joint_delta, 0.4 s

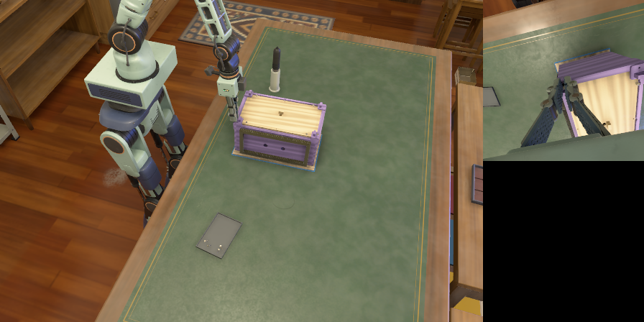R joints -12 23 -10 137 12 17 -11, 373 17 945, 7 0 -100, -5 100 -1, 7. Torso joints 449. Base. Camera 738 -1001 2000, -20 60 -77, 95 31 -1

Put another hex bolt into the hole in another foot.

R500500500500500500500504 B500500500
